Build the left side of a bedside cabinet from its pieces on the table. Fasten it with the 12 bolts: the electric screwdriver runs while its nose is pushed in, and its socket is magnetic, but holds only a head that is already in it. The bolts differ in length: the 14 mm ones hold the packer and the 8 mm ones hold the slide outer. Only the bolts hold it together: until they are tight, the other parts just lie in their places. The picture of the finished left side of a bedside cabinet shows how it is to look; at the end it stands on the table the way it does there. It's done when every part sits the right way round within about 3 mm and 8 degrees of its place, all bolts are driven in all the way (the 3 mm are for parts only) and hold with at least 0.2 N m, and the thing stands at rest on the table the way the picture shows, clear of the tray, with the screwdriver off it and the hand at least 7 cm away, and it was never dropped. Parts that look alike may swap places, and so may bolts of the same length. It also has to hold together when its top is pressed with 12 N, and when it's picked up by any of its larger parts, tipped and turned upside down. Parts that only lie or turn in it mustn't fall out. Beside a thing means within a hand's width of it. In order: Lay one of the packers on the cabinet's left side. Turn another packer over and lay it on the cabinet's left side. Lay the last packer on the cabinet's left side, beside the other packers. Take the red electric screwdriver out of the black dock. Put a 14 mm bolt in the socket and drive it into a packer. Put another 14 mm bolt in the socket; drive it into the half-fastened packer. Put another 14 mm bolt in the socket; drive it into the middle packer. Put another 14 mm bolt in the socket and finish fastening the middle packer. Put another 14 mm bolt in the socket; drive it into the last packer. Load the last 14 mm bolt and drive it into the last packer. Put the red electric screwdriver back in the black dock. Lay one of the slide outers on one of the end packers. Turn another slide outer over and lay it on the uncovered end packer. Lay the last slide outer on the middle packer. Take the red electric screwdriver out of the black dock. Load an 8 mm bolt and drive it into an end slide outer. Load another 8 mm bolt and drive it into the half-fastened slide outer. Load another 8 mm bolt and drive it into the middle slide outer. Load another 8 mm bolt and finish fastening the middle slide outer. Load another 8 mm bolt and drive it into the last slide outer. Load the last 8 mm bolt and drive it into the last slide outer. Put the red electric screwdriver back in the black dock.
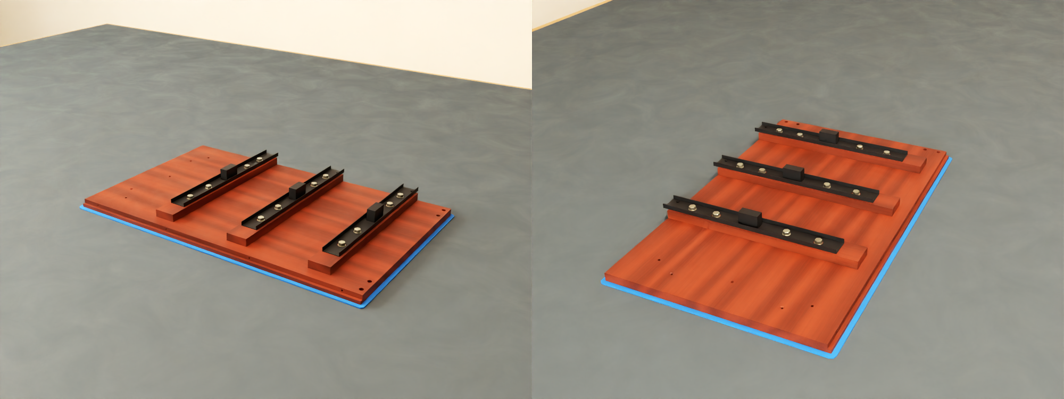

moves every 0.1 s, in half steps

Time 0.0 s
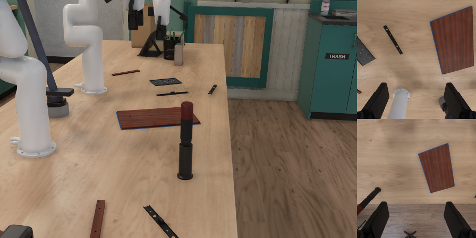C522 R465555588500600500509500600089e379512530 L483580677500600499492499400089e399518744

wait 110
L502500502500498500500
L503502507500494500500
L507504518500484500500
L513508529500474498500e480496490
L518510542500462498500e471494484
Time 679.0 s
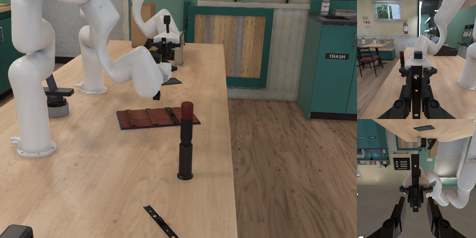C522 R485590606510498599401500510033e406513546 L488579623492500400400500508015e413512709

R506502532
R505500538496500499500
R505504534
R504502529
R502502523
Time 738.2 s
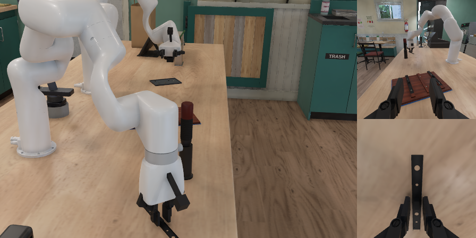C522 R493647450500600500414500449022e425533512 L490599686492499400400500508044e425520738

hold
hold
hold
hold
hold
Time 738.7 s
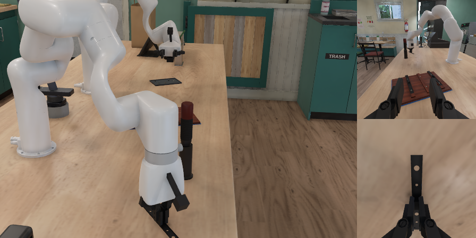C522 R493647450500600500414500449007e425533512 L490599686492499400400500508044e425520738

hold
hold
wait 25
R500498500
R500490500
R502478500
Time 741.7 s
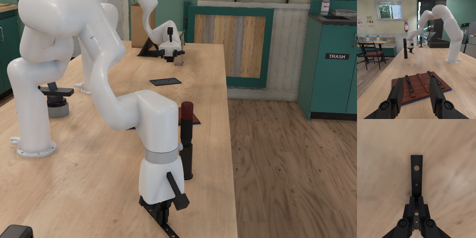C522 R493646450500600500414500449007e425533512 L490599686492499400400500508044e425520738

R502460500
R499448504500498500500
R491440515500492500500
R482444531500486502500
R467456553500476502500
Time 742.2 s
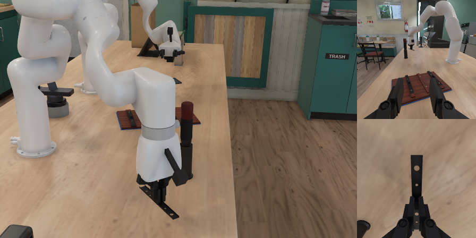C522 R491632455500600500418500443007e420526517 L490599686492499400400500508044e425520738

R455466571500468500500
R447478583502462500500
R445482589500460500500
R443484589500460502500
R441484588500460502500
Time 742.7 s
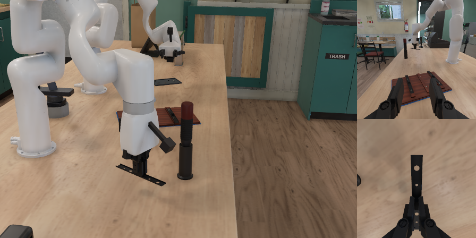C522 R477627477500600499442500418007e405515531 L490599686492499400400500508044e425520738

R440482586502458502500
R438482585502458500500
R439480590502458500500
R445482589500458500500
R455486593500456502500
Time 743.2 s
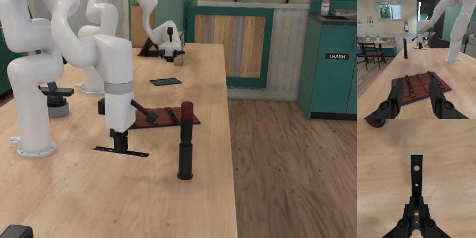C522 R462622499500600499477499403007e385510548 L490599686492499400400500508044e425520738

R462494596500454502500
R476498601502452502500
R481500602502450500500
R487500606502448500500
R489500606502448500500e448516516
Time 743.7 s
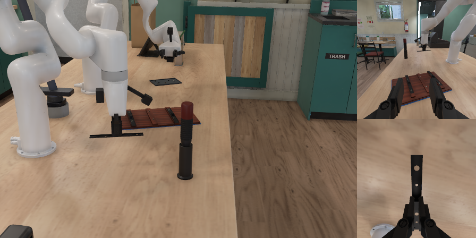C522 R456622526500600499521499402007e367513557 L490599686492499400400500508044e425520738

R489498608500448502500
R488498610500448500500
R488498612502448500500
R491500608502448500500
R492498611502448502500
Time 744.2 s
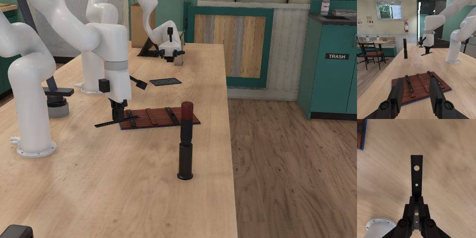C522 R453622554500600498564498423007e356517556 L490599686492499400400500508044e425520738

R494500613502448502500
R506502611502448500500
R518510606502450500500
R534512603502452500500
R542516598502452502500
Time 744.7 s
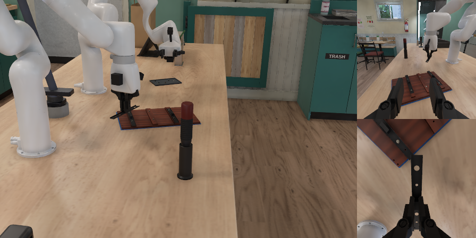C522 R456624581500600498591499458007e366513552 L490599686492500400400500508044e425520738

R549518600502450500500
R552518598502450500500
R552518596500452500500
R553518592500452500500
R549520591500454500500
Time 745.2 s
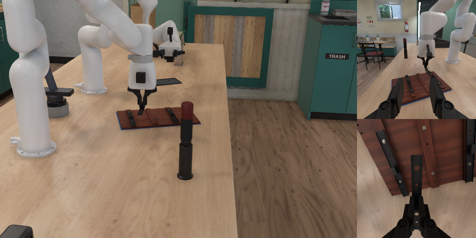C522 R469629606499600497600501501007e395511555 L490599686492500400400500508044e425520738

R545522582502458498500
R533530568502466498500
R523536547500476500500
R513540527500488500500
R508538512
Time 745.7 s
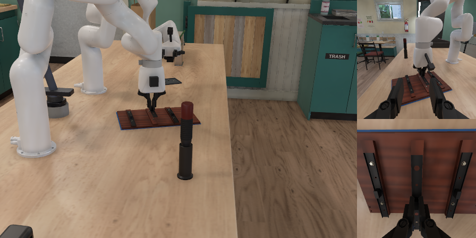C522 R476637619499600497597501524007e414517559 L490599686492500400400500508044e425520738

R502528500502500498500
R500518500
R498510498
hold
hold
hold
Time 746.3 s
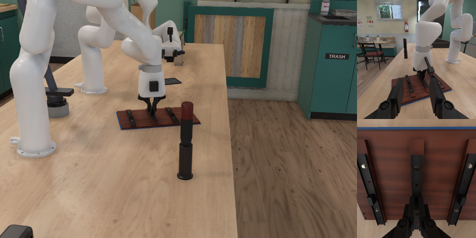C522 R476641619500600498597500524007e417518559 L490599686492499400400500508044e425520738

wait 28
R500504502
R500506502500498500500
R500508502502498500500
R500508502
hold
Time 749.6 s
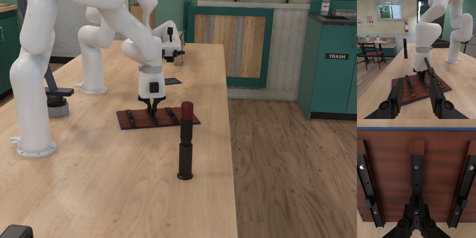C522 R476642619500600499597501525007e418519559 L490599686492499400400500508044e425520738

R500504502
R502502500
R502504500
hold
R502502500
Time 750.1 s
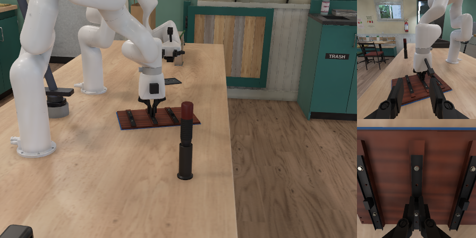C522 R476643620500600499597501525007e418519559 L490599686492499400400500508044e425520738

R502504500
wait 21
R500504498
R499504496
R497504495
R499504496
R498502500
hold
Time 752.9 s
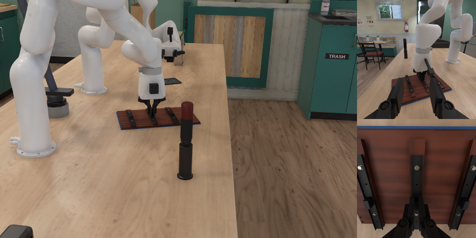C522 R476643619500600499597500525007e418519559 L490599686492499400400500508044e425520738

hold
R500502498500498500500
hold
R498502500
R498502500500502500500
hold
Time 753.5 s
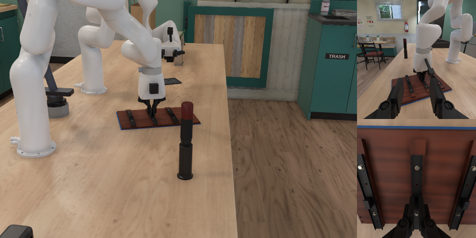C522 R476643619500600499597500525007e418519559 L490599686492499400400500508044e425520738

R498502498500502500500
R500502500
hold
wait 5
R500504500
hold
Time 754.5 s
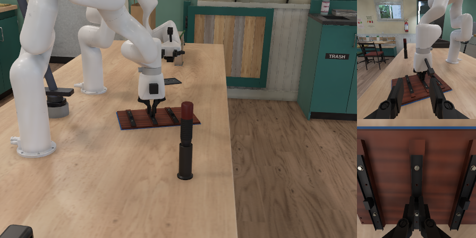C522 R476643619500600500597500524007e418519559 L490599686492499400400500508044e425520738

hold
hold
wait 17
R500502498500498500515
hold
hold
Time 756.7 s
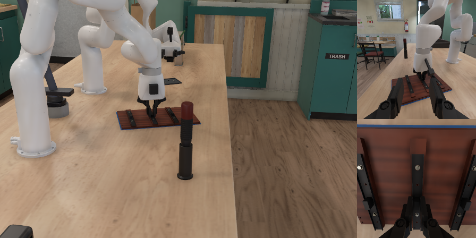C522 R476643619500600499597500525016e418519559 L490599686492499400400500508044e425520738

hold
hold
hold
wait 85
R500496500
R500488500
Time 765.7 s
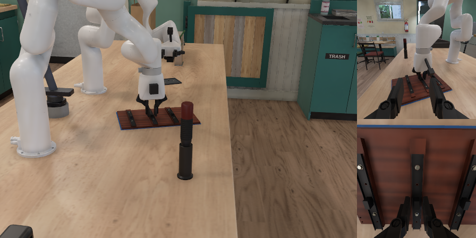C522 R476643619500600499597500525022e418519559 L490599686492499400400500508044e425520738

R500474498500502500500
R501458496500504500500
R505446487500510500540
R510442469500522502500
R517446444500536502500
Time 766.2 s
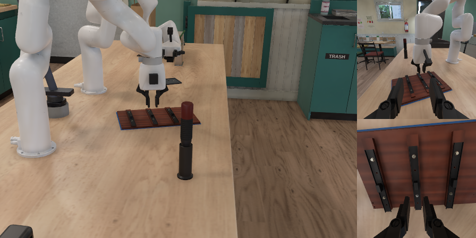C522 R478631615500600499599500513027e410515557 L490599686492499400400500508044e425520738

R523450427500550500500
R525456417500556500500
R528458410500560500500
R529458406500562502500
R527458405500562502500
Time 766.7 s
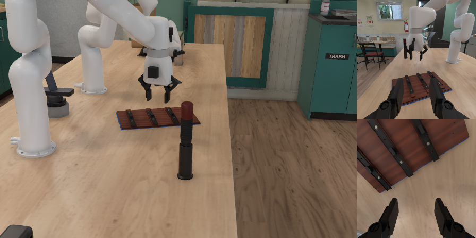C522 R484619592500600500593500462062e398512553 L490599686492499400400500508044e425520738

R527456407500562500500
R529454408500562500500
R529458408500562502500
R531456404500562500500
R529456408500562500500
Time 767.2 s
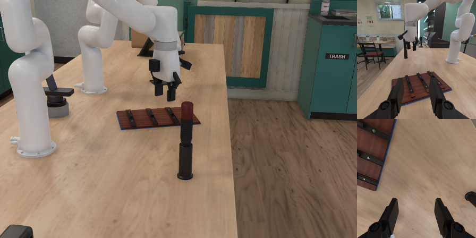C522 R491608568500600500559500419062e393511550 L490599686492499400400500508044e425520738

R528458412498560500500
R529456406498562502500
R527458405500562502500
R528456404500562500500
R527456407500562500500
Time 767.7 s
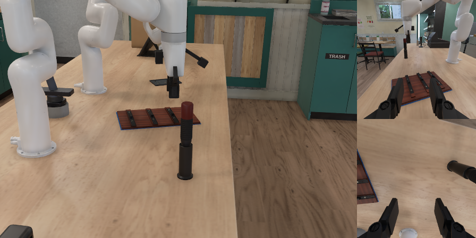C522 R498597544500600500507500400062e394511548 L490599686492499400400500508044e425520738

R529454408500562500500
R529456408500562500500
R528456410500562500500
R524456411500562500500
R522458413500558500500
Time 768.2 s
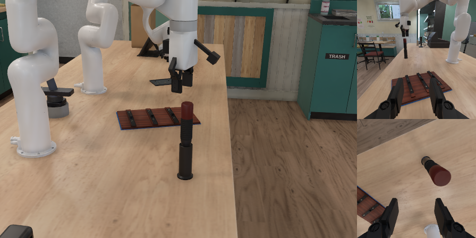C522 R505585521500600500452500412062e400512544 L490599686492500400400500508044e425520738

R520462420500552502500
R519468436500542502500
R513478458500528500500
R509488477500516500500
hold
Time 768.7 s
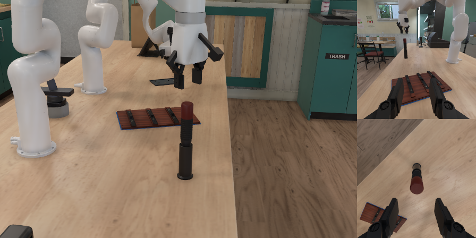C522 R508579508500600501429500429062e406514540 L490599686492499400400500508044e425520738

hold
hold
hold
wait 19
R500506500
R500512500
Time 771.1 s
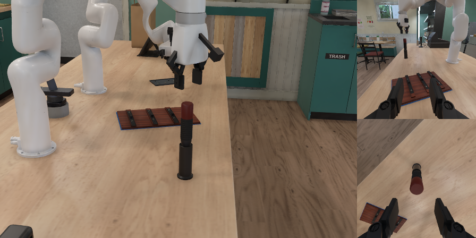C522 R508580508500600500430500429062e407514540 L490599686492499400400500508044e425520738

R498528500
R500542498
R500556498
R500562498
R500560500
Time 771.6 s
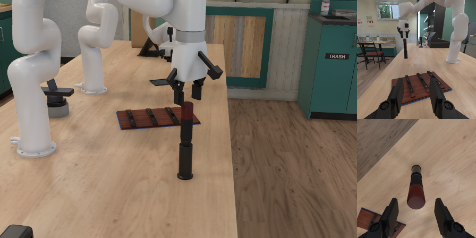C522 R508592508499600501430500429062e408514539 L490599686492499400400500508044e425520738

R498556502
R497546504
R500534502
R502522502
R500514500
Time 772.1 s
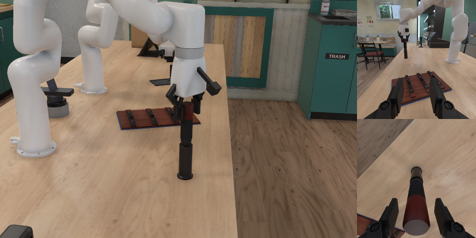C522 R508602509499600501430500429062e409515539 L490599686492499400400500508044e425520738

R500508500
hold
hold
R500500500500500500460
R500500500500500500460
